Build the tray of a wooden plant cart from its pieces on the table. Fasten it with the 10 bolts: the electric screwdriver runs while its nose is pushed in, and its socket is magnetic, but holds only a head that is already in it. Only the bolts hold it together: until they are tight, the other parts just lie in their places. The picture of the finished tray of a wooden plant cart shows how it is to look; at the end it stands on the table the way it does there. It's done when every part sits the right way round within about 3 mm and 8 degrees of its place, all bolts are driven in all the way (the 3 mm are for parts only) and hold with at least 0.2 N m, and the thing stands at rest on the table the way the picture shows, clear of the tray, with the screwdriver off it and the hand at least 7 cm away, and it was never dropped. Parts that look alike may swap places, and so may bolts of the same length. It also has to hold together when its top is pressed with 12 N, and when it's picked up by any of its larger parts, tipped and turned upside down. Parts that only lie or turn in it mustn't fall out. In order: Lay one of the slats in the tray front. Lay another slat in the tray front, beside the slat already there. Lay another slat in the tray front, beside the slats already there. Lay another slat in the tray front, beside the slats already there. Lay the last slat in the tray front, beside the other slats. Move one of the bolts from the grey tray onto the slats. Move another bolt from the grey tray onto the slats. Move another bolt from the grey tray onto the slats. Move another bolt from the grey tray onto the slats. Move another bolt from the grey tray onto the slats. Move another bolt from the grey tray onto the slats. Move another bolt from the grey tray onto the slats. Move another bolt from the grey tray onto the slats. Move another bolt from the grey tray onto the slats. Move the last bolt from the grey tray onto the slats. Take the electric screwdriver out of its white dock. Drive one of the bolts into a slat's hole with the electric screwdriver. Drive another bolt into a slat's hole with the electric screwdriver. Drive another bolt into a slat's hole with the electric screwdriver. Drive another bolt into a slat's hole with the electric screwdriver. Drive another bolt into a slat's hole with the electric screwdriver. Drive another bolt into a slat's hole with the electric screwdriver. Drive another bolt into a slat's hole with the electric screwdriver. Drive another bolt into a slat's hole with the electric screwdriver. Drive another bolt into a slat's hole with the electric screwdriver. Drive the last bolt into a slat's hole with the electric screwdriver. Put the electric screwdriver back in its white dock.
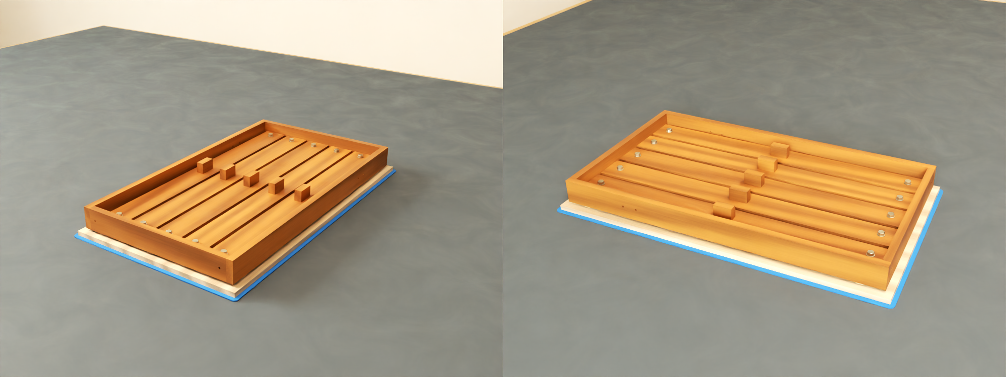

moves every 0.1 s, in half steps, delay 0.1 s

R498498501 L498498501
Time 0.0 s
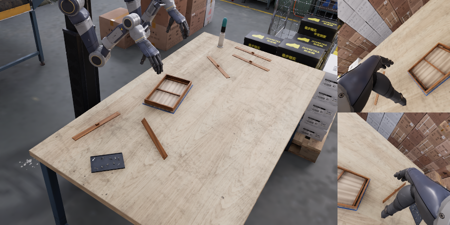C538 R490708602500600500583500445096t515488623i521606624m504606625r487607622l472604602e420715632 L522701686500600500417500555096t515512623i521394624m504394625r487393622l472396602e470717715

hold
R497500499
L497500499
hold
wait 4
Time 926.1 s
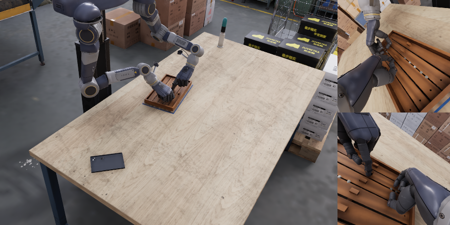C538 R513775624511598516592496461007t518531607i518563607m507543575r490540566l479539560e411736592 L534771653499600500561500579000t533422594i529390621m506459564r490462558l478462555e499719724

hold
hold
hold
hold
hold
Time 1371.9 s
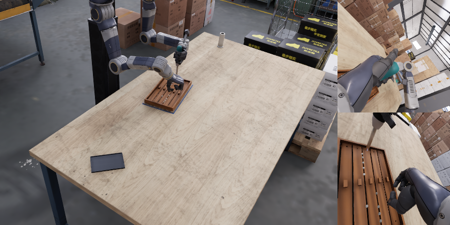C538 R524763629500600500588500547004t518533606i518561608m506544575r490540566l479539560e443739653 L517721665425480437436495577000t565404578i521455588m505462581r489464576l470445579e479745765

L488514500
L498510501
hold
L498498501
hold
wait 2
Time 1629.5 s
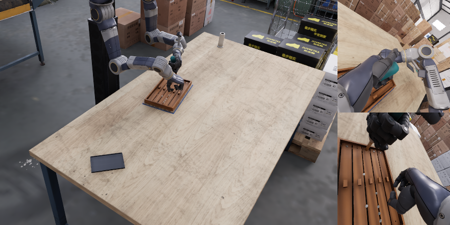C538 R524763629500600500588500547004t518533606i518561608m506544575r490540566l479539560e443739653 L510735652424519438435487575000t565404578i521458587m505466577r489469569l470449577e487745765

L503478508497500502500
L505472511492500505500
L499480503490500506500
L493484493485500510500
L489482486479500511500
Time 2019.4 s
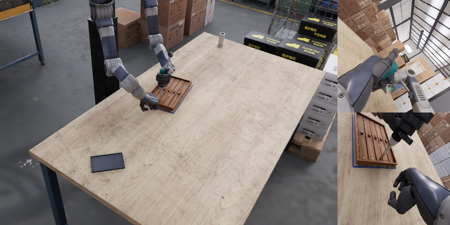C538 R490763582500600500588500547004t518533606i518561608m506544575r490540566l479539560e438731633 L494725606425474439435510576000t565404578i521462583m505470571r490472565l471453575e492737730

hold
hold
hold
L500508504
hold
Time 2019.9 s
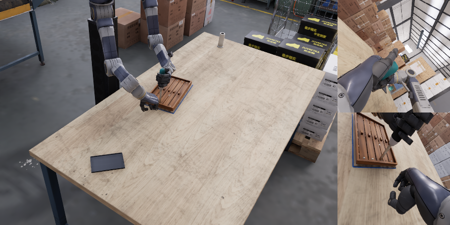C538 R490763582500600500588500547004t518533606i518561608m506544575r490540566l479539560e438731633 L494725606425474439435509576000t565404578i521462583m505470571r490472565l471453575e492737730

hold
hold
hold
hold
hold
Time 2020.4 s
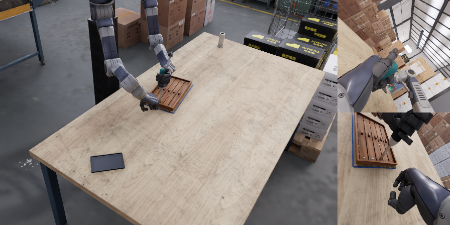C538 R490763582500600500588500547004t518533606i518561608m506544575r490540566l479539560e438731633 L494725606425474439435510576000t565404578i521462583m505470571r490472565l471453575e492737730

hold
hold
L500508504
hold
hold
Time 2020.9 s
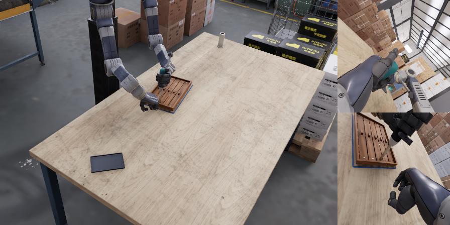C538 R490763582500600500588500547004t518533606i518561608m506544575r490540566l479539560e438731633 L494725606425474439435510576000t565404578i521462583m505470571r490472565l471453575e492737730

hold
L501508502
hold
hold
L500508504
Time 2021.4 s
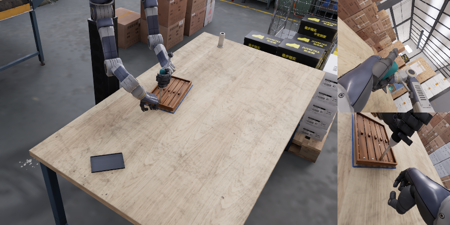C538 R490763582500600500588500547004t518533606i518561608m506544575r490540566l479539560e438731633 L494725606425474439435509576000t565404578i521462583m505470571r490472565l471453575e492737730

hold
hold
hold
hold
L499508503
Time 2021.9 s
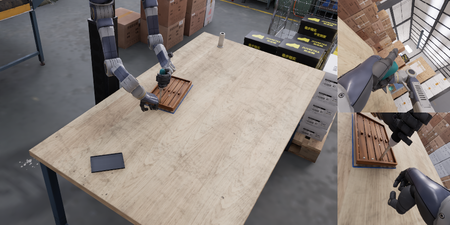C538 R490763582500600500588500547004t518533606i518561608m506544575r490540566l479539560e438731633 L494725606425474439435509576000t565404578i521462583m505470571r490472565l471453575e492737730

hold
hold
hold
hold
L500508504
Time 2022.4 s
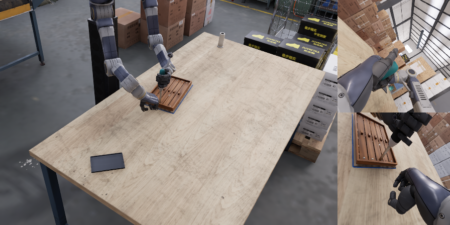C538 R490763582500600500588500547004t518533606i518561608m506544575r490540566l479539560e438731633 L494726606425474439435509576000t565404578i521462583m505470571r490472565l471453575e492737730

hold
hold
hold
hold
hold
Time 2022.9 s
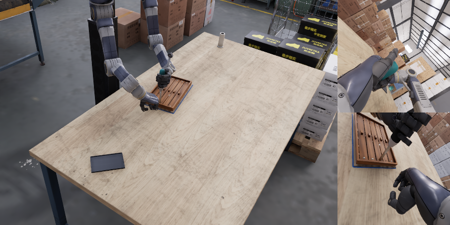C538 R490763582500600500588500547004t518533606i518561608m506544575r490540566l479539560e438731633 L494726606425474439435510576000t565404578i521462583m505470571r490472565l471453575e492737730

hold
Li500501494m500499494l500501499
Lr499499496
hold
hold
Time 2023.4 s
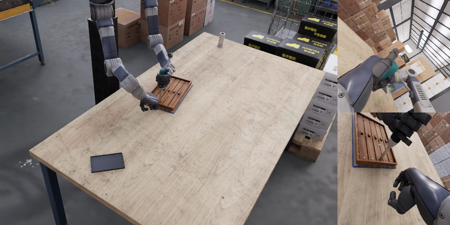C538 R490763582500600500588500547004t518533606i518561608m506544575r490540566l479539560e438731633 L494726606425474439435510576000t565404578i521462583m505470570r489472565l471454575e492737730

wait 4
L500504504
L500500504
L487500506499500491500
L461506506499500477500
L445512506499500465500
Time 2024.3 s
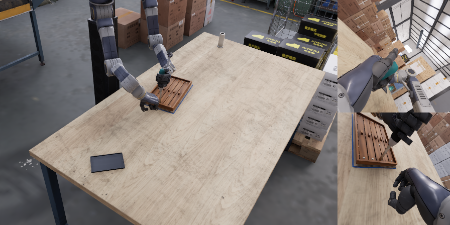C538 R490763582500600500588500547004t518533606i518561608m506544575r490540566l479539560e438731633 L493725606424476440436512576000t565404578i521462582m505470570r489472565l471454575e492737731

L440516507500500462500
L442518506498500463500
L447520505498500463500
L456518504500498469500
L469514503501498478500
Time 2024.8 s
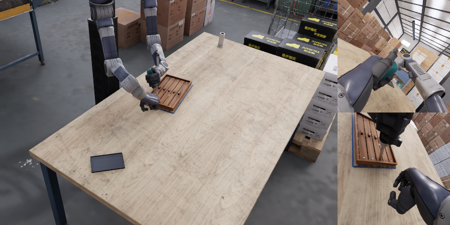C538 R490763582500600500588500547004t518533606i518561608m506544575r490540566l479539560e438731633 L478731607420501440444533575000t565404578i521462582m505470570r489472565l471454575e489739733

L488498503
L505478504502500503500
L519472507502500511500
L525480513500500512500
L536486522500500512500
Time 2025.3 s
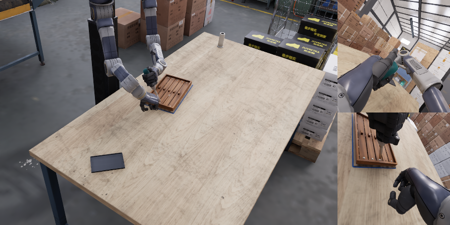C538 R490763582500600500588500547004t518533606i518561608m506544575r490540566l479539560e438731633 L476730608421505439445536575000t565404578i521462582m505470570r489472565l471454575e489739734

L545486530501500516500
L555484538501500521500
L563482543501500523500
L567480545499500524500e513504525
L568480544502500525500
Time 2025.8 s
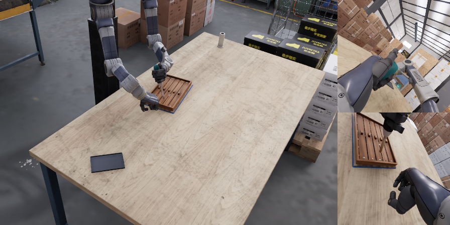C538 R490763582500600500588500547004t518533606i518561608m506544575r490540566l479539560e438731633 L489726616421491439439525575000t565404578i521462582m505470570r489472565l471454575e490741740

L563482540501500523500
L553486535501502521500
L542490528501502516500
L527498521499500510500
L513502513
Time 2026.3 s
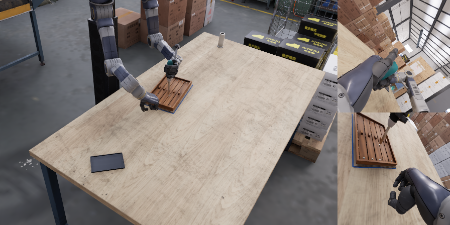C538 R490763582500600500588500547004t518533606i518561608m506544575r490540566l479539560e438730633 L505722625424476439436511576000t565404578i521462582m505470570r489472565l471454575e492742745

hold
L499498503500500500500
hold
hold
L499498503
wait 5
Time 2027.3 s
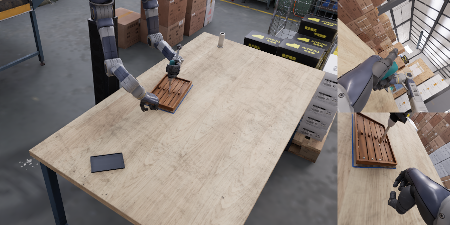C538 R490763582500600500588500547004t518533606i518561608m506544575r490540566l479539560e438730633 L507723627425473439435510575000t565404578i521462582m505470570r489472565l471454575e492742746

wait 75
L498500501
L500504500
L500506500
L499504503
L499500503
hold
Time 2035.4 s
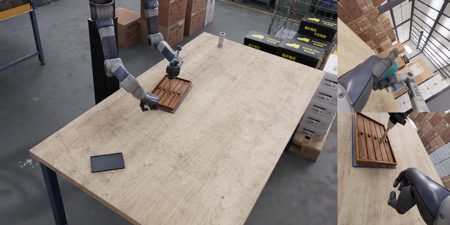C538 R490763582500600500588500547004t518533606i518561608m506544575r490540566l479539560e438730633 L507724626425473439435510576000t565404578i521462582m505470570r489472565l471454575e492742745

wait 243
L497500502
L497502502
L498502501
L498502501
L498504501
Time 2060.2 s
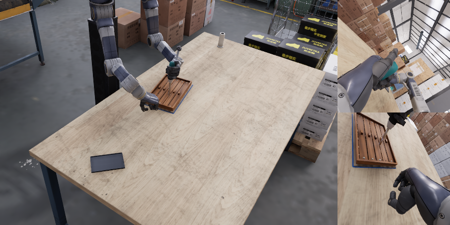C538 R490763582500600500588500547004t518533606i518561608m506544575r490540566l479539560e438730633 L507724626425473439435510575000t565404578i521462582m505470570r489472565l471454575e492742745

L498504501
L498506501
hold
hold
L499504503
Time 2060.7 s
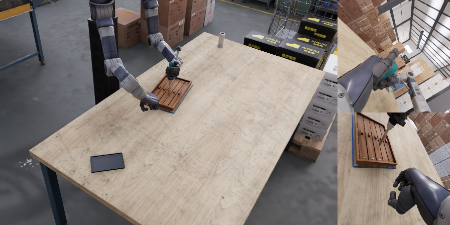C538 R490763582500600500588500547004t518533606i518561608m506544575r490540566l479539560e438730633 L507725626425474439435510575000t565404578i521462582m505470570r489472565l471454575e492742745

hold
hold
L499506503
hold
hold
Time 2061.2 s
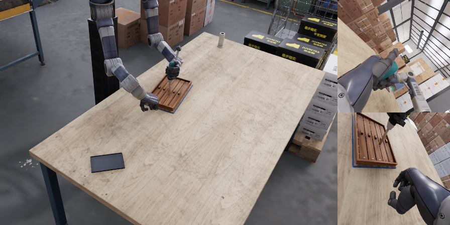C538 R490763582500600500588500547004t518533606i518561608m506544575r490540566l479539560e438730633 L507725626425474439435510575000t565404578i521462582m505470570r489472565l471454575e492742745

hold
hold
hold
L499506503
hold
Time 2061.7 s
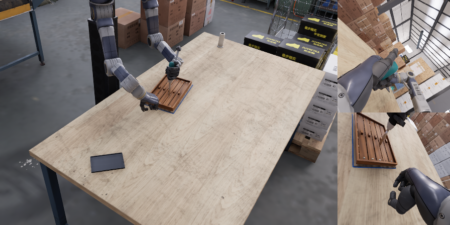C538 R490763582500600500588500547004t518533606i518561608m506544575r490540566l479539560e438730633 L507725626425474439435510575000t565404578i521462582m505470570r489472565l471454575e492742745

hold
hold
hold
hold
hold
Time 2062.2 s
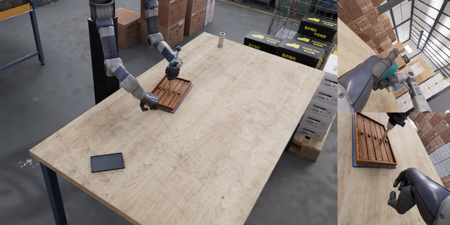C538 R490763582500600500588500547004t518533606i518561608m506544575r490540566l479539560e438730633 L507725626425475439435510575000t565404578i521462582m505470570r489472565l471454575e492742745

hold
L502502503
hold
L503500505
hold
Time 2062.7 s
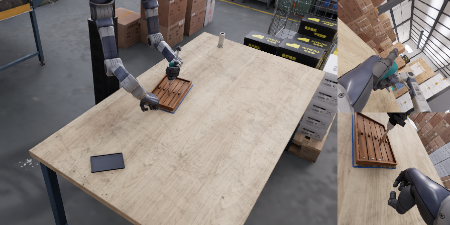C538 R490763582500600500588500547004t518533606i518561608m506544575r490540566l479539560e438730633 L507725626425475439435510575000t565404578i521462582m505470570r489472565l471454575e492742745

hold
hold
hold
hold
hold
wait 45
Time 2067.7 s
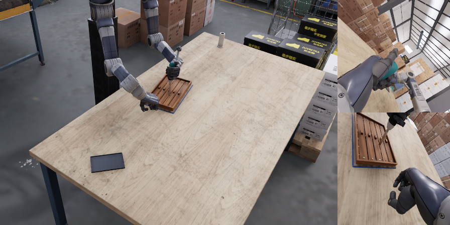C538 R490763582500600500588500547004t518533606i518561608m506544575r490540566l479539560e438730633 L507725626425474439435510575000t565404578i521462582m505470570r489472565l471454575e492742745

hold
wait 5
L499492503
L499486506
L499476506
L496474500
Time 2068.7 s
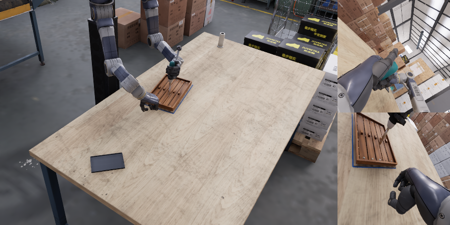C538 R490763582500600500588500547004t518533606i518561608m506544575r490540566l479539560e438730633 L507724626425474439435509575000t565404578i521462582m505470570r489472565l471454575e492742745

L491476486497500499500
L488482470
L485490450499500498500
L484494437
L483496432m500498494
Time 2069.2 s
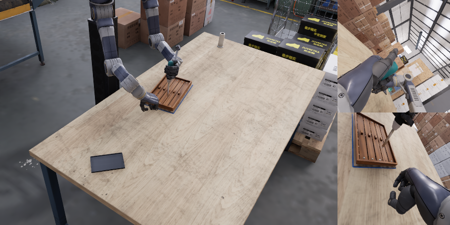C538 R490763582500600500588500547004t518533606i518561608m506544575r490540566l479539560e438730633 L504720617425473440435511576000t565404578i521462582m505470570r489472565l471454575e494740740

L484496437
L487498454i500500494
L492500472
L495500489
hold
